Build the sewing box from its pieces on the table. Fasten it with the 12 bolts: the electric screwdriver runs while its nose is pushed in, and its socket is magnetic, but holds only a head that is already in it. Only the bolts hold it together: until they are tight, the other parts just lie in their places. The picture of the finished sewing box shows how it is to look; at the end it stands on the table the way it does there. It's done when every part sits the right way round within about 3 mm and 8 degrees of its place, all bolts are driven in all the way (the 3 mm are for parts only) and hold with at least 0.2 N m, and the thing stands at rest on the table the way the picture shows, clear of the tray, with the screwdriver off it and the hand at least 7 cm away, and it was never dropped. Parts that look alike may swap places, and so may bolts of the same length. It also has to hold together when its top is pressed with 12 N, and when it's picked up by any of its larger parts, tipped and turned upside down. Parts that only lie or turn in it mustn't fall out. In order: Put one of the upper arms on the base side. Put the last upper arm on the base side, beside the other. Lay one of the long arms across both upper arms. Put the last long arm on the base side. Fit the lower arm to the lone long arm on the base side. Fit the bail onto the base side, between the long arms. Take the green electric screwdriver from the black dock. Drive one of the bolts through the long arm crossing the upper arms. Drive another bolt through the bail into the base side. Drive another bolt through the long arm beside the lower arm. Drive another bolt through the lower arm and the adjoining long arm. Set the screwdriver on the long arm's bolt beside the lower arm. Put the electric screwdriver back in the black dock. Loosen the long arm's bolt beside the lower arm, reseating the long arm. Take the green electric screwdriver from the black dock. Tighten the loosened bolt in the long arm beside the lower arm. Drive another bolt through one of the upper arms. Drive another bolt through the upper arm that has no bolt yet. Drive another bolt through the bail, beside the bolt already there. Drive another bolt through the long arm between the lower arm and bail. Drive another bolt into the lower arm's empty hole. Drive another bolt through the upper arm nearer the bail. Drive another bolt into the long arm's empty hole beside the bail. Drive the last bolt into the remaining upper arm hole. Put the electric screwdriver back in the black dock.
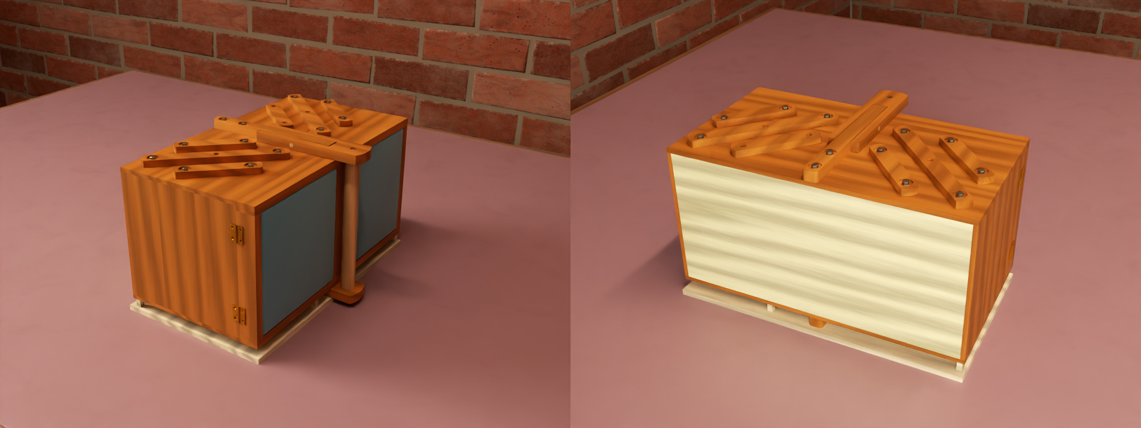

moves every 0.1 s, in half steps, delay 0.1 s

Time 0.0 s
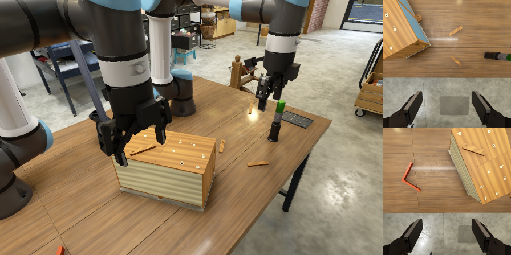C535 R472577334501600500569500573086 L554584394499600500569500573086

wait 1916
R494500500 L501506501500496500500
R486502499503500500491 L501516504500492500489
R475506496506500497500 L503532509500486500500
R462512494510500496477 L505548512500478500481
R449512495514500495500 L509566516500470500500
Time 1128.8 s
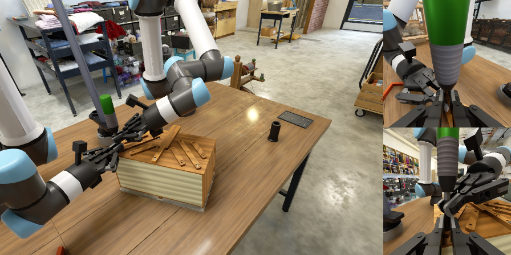C535 R437611380548500588588500452010 L438603381412543482480499598009

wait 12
R501500499500498500500 L501498501499498501500
R501500499500494500500 L501500501499494501500
R501500499501490499500 L501500499500490500500
R501500499501488499500 L500500500500486500500
R501500499500484500500 L501500501500484500500
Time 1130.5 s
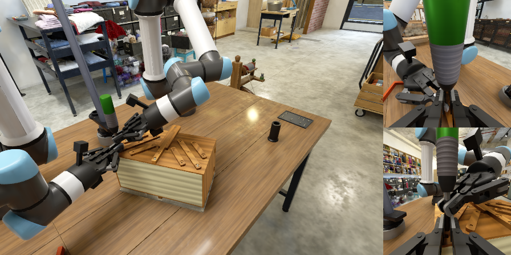C535 R438611380542500591591500458010 L438603381413543477474499597009

R501502499500482500500 L501500501500482500500
R501502499501482499500 L501500501500484500500
R501502499501484499500 L501500501500484500500
R500502500500488500500 L501500501500488500500
R500500500500492500500 L500500503499492501500
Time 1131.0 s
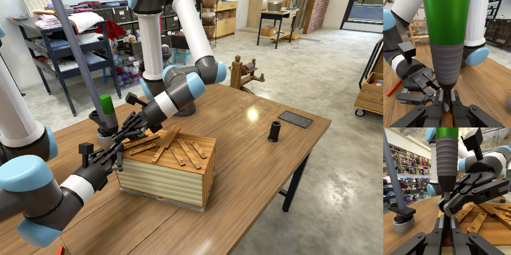C535 R438611380529500596596500471009 L438603381417544465461500592010

L499500501501496501500
hold
hold
hold
hold
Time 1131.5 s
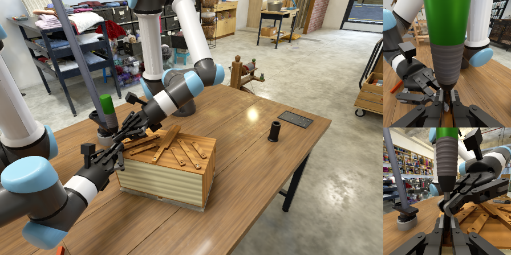C535 R438611380525501597597500475009 L438603382419543462457500590010

hold
hold
hold
hold
hold
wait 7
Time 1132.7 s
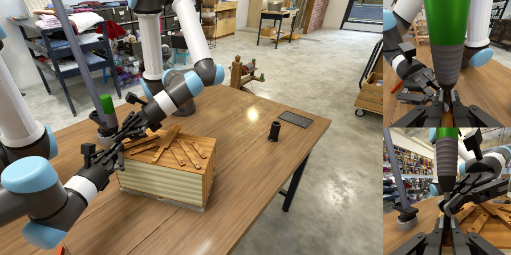C535 R438611380525500597597500475009 L438603381418543462457500590010

hold
hold
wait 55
L500498500
R499498499 L500496500
R499494499 L500494500
